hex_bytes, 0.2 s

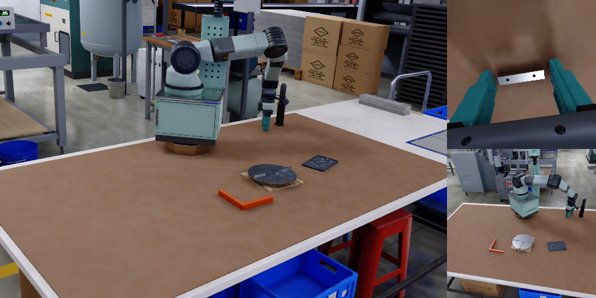R 252 722 2315, 0 100 0, 0 0 -100, 64. Camera 739, 2 35 94, 100 -7 0

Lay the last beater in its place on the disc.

7FE80481180080080050C
